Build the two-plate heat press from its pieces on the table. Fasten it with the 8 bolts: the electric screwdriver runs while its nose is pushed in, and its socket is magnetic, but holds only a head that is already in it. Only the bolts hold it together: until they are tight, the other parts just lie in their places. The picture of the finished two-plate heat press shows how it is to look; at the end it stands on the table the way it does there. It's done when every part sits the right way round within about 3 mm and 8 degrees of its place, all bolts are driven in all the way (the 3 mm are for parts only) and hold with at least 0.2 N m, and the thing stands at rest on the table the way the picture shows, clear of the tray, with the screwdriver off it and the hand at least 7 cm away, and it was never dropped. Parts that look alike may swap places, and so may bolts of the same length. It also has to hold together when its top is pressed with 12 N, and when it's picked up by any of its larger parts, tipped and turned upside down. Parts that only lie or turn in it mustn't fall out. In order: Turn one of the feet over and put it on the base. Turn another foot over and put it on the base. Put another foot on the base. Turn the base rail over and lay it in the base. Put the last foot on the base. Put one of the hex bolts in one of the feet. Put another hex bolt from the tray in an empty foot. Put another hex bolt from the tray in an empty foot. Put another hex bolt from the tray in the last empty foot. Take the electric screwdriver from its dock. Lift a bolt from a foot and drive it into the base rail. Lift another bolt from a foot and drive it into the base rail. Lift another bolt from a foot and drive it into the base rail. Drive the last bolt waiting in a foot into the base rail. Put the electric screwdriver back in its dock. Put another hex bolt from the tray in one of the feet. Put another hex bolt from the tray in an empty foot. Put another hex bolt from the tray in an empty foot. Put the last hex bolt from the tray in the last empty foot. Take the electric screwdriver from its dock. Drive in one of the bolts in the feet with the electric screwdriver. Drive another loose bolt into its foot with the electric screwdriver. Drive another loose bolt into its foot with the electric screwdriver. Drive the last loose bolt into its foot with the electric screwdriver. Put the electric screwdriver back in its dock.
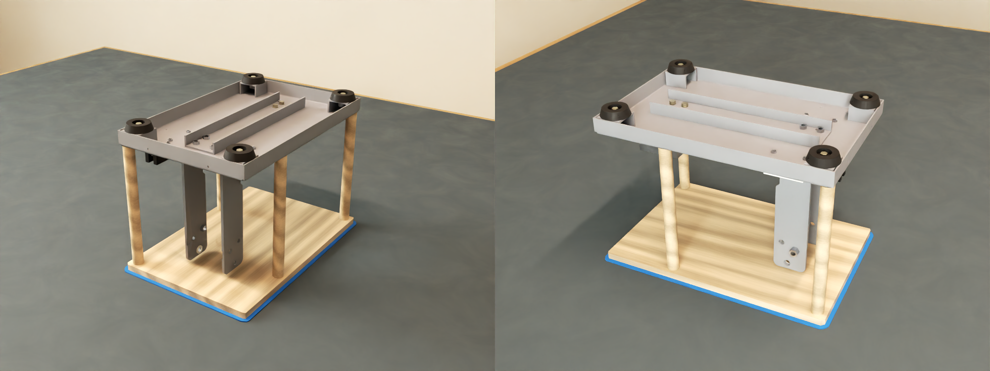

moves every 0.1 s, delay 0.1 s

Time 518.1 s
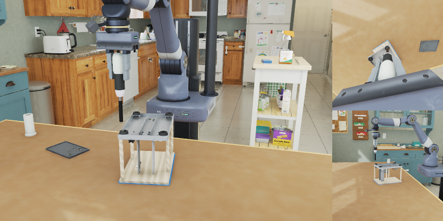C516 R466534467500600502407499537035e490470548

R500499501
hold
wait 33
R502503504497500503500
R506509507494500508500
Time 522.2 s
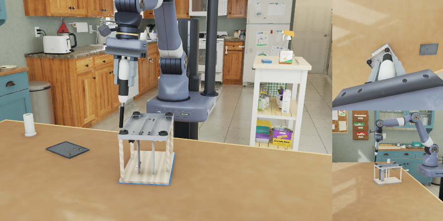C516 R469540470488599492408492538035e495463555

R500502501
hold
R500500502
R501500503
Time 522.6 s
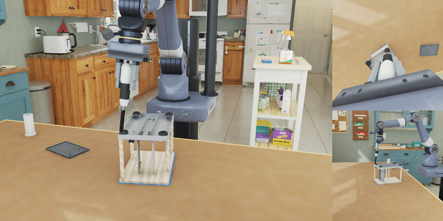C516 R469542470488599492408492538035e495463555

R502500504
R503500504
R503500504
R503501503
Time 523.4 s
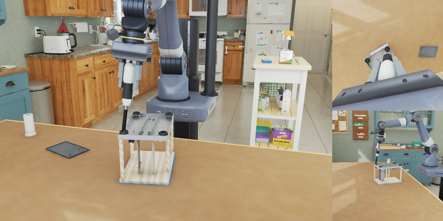C516 R472542472486599491403488522035e497462558

R502502503507452505500
R499501501508450504500
R497501499509449503500
R495501497509449502500
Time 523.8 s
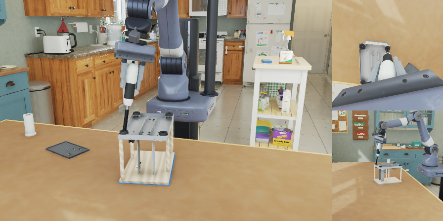C516 R472542473485598491414483453035e497462558

R494500496509449500500
R492499495509449497500
R491500494509450495500
R491500494507450494500
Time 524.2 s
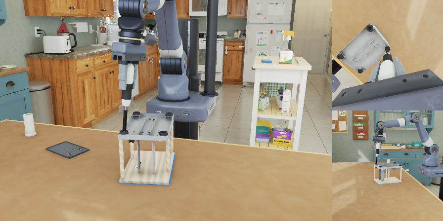C516 R469542471493600496471494404035e493466552

R493500496505450496500
R497500498502452498500
R500501500500464500500
R500501501
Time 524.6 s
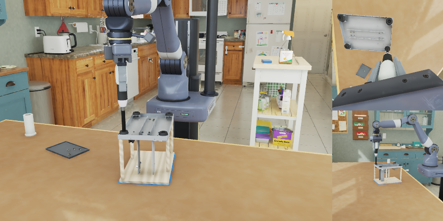C516 R467542469499600501540501409035e491469549

R500500501499497500500
hold
R500500501500500500500
hold
hold
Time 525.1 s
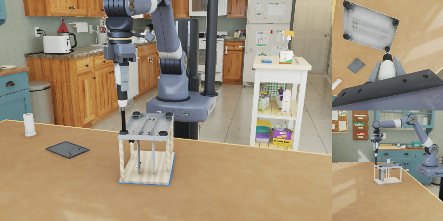C516 R467542469499600500547501412035e491469549

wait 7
R500499501
R500498501
R500497501
hold
R500496501
R500496501
R500496501
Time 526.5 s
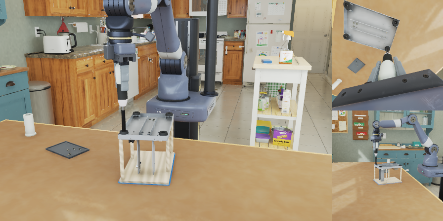C516 R467541469499600500547501412035e491469549

R500496501
R499495502
R500490504499503500500
R502484506499507500500
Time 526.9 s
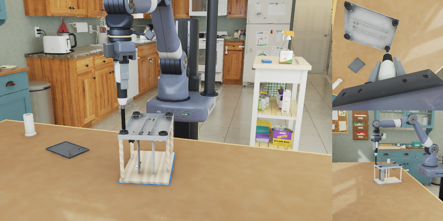C516 R467539469499600500546501411035e491468550

R505484512500515500500
R509488521500525500500
R511494526500530500500
R511496526500531500500
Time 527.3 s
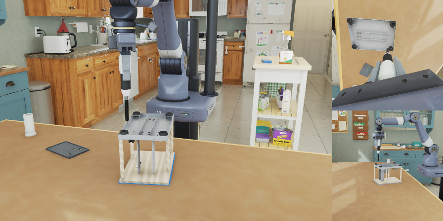C516 R471535478498600500508500400035e494462557

R511498525501531500500
R510498525501531500500
R510498525500532500500
R511498526500532500500
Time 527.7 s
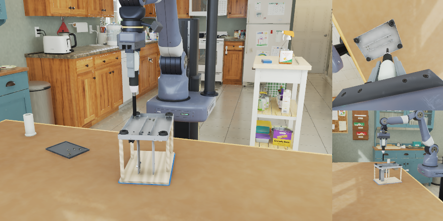C516 R475534487498600501467500406035e497457566

R512498529500530499500
R513499532500526499500
R514502534500518500500
R515505534
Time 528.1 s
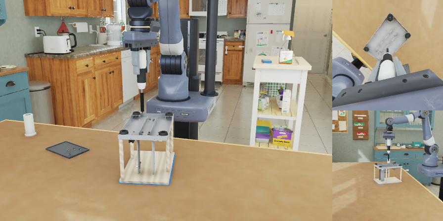C516 R481535500499600501434500425035e501452579

R512508526
R506510516
R502509508
R501505504
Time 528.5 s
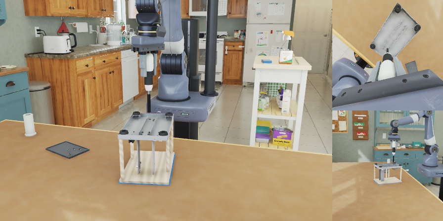C516 R485539508499600501434500425035e502450584

R500502502
R500500501
hold
R500498501500501500500
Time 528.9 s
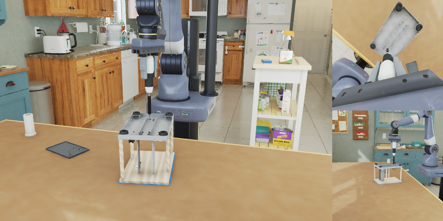C516 R485540508499600501434500425035e502450584

hold
hold
hold
hold
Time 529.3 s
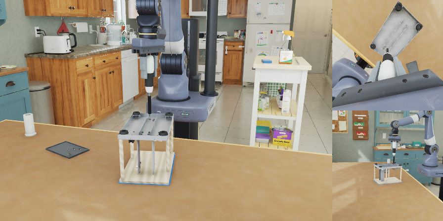C516 R485540508499600501433500426035e503450584

hold
hold
hold
hold
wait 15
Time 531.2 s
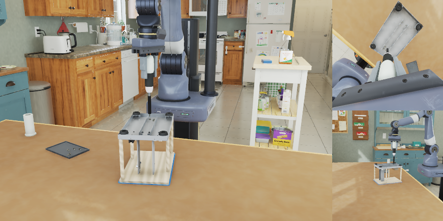C516 R485540508499600501433500426035e503450584

hold
hold
hold
hold
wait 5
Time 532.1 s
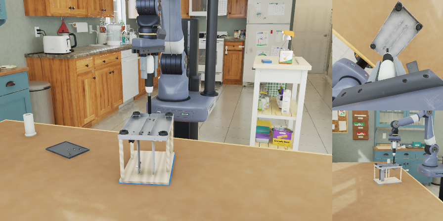C516 R485540508499600501433500426035e503450584

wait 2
R499502501
R498508502
R498510503
R499507502
R500503501
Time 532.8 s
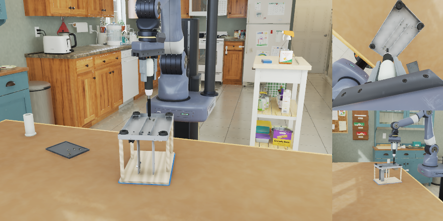C516 R484544509499600501433500426035e502450583

R500501501
R500501501
R500501501
R500501501
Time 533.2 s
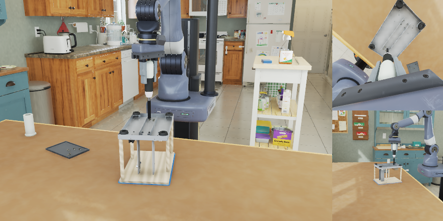C516 R484545509499600501433500426035e502450583

R500501501
hold
hold
R499499500
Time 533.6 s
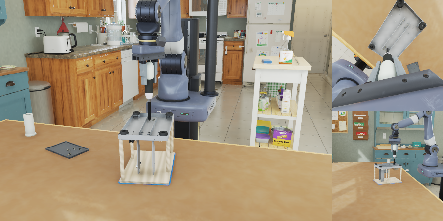C516 R484546509499600501433500426035e502450583

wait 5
R500499501
R500500501
R500501501
R500502501
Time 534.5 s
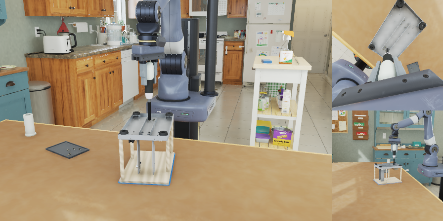C516 R484546509499600501433500426035e502451583

R500503501
R500505501
R499505501
R499505501
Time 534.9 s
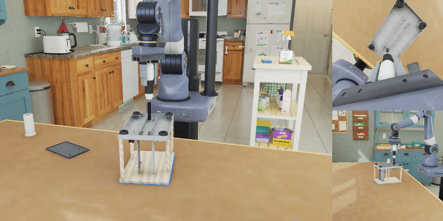C516 R484547509499600501433500426035e502451582

R500505501
R500505501
hold
hold
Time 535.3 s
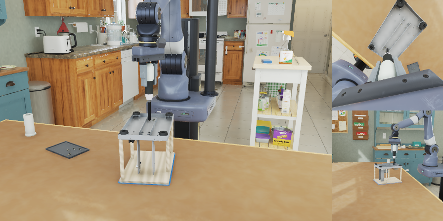C516 R484547509499600501433500426035e502451582

hold
R500505501
hold
hold
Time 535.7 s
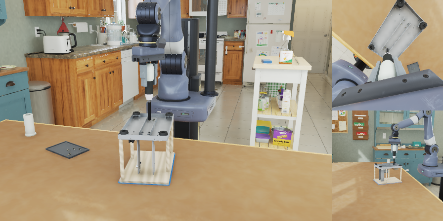C516 R484547509499600501433500426035e502451582

R500505501
hold
hold
R500505500
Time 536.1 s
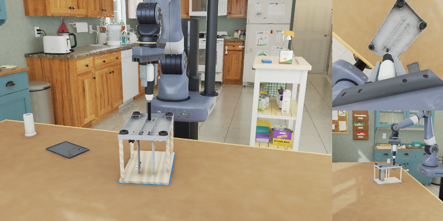C516 R485547509499600501433500426035e502451582

hold
hold
R500505501
hold
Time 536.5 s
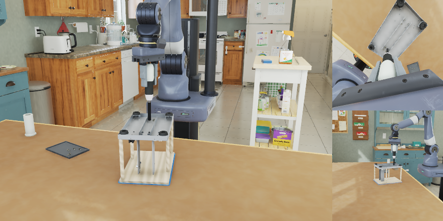C516 R485547509499600501433500426035e502451582

hold
hold
hold
hold
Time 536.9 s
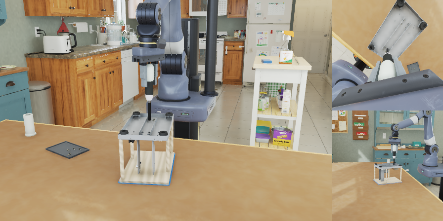C516 R485547509499600501433500426035e502451582

hold
R499505501
hold
hold
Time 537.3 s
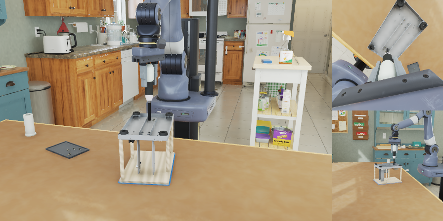C516 R484547509499600501433500426035e502451582

R500505501
hold
hold
hold
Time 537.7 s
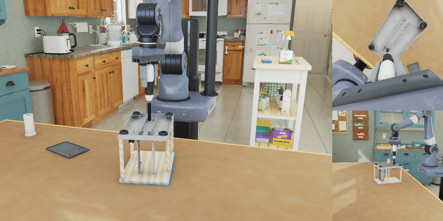C516 R484548509499600501433500426035e502451582

R500505501
hold
hold
hold
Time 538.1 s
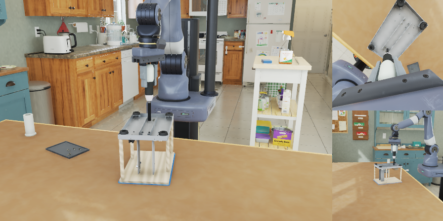C516 R484548509499600501433500426035e502451582

hold
hold
hold
hold
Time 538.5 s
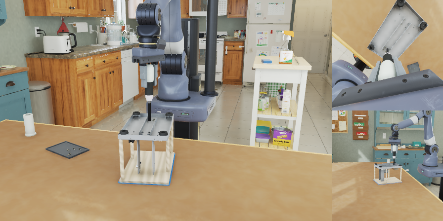C516 R485548509499600501433500426035e502451582

hold
hold
hold
hold
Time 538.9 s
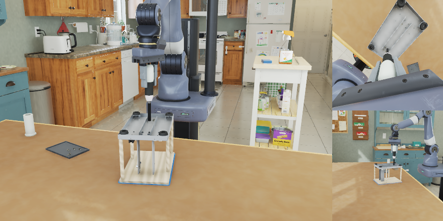C516 R484548509499600501433500426035e502451582

hold
hold
hold
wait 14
R499499501
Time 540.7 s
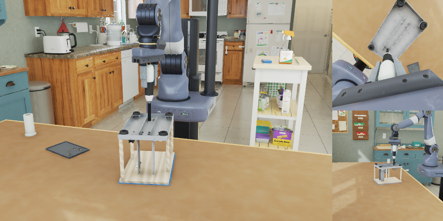C516 R484548509499600501433500426035e502451582

R500488501500501500500
R495478503500503500500
R487468507500506500500
R475471512500508500500
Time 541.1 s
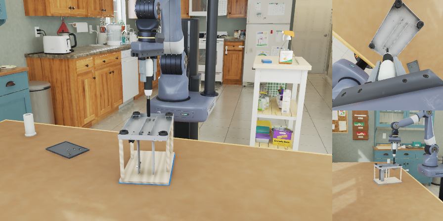C516 R481538511499600501429500430035e502450586

R463483517500509500500
R456495521500510500500
R453501523500511500500
R454503523500511500500
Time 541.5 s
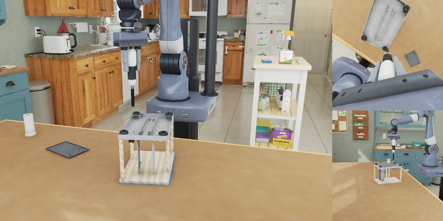C516 R462536520500600501419501442035e500449590

R453504523500511500500
R453504523500511501500
R453505522501512501500
R454506521501512501500
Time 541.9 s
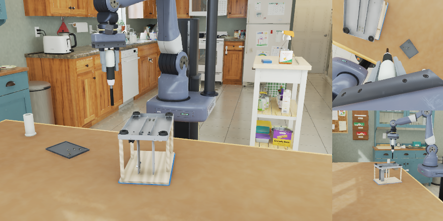C516 R444538528500600501411501455035e494450589

R454506522500512500500
R455505522500512500500
R454504522500513501500
R454504521500513501500
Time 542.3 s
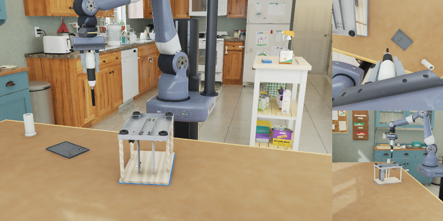C516 R424540537500600501404501472035e485452587

R455505522500513500500
R455505522500513500500
R455505522500512501500
R454505522500512501500
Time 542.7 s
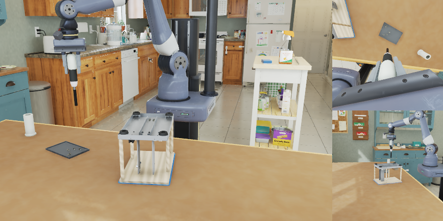C516 R404543547501600501400501491035e473456586

R454505521500512501500
R454505521500512500500
R455505522500512500500
R454505523500512501500
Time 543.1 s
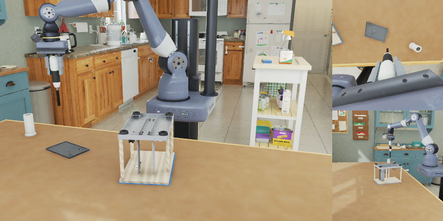C516 R384545556501600501400501509035e459464586

R454504523501511501500
R455505522501510500500
R455506522500510500500
R457507521500510501500
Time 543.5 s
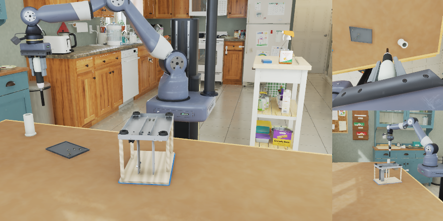C516 R364548566501600502403501525035e444476587

R459509520500509501500
R466512516500507501500
R474516513500506501500
R485520507
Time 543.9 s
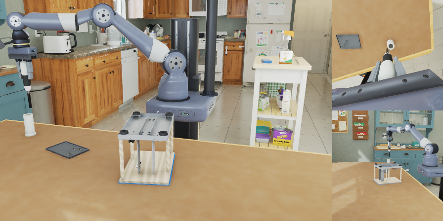C516 R349554573501600501407500536035e431491589

R494525503500501500500
R499529500
R501532500
R501532500
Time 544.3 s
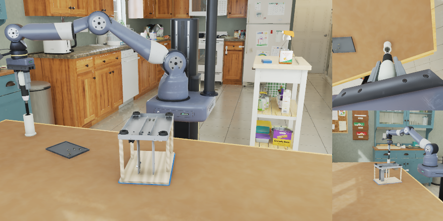C516 R347567574501600501407501537035e428496589

R501529500
R502524500
R502518500
R502513500
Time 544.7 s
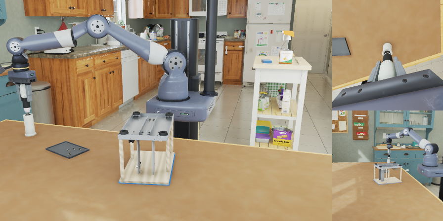C516 R347579574501600501407501537035e427499589

R501508500
R501506500
R501504500
R501502500
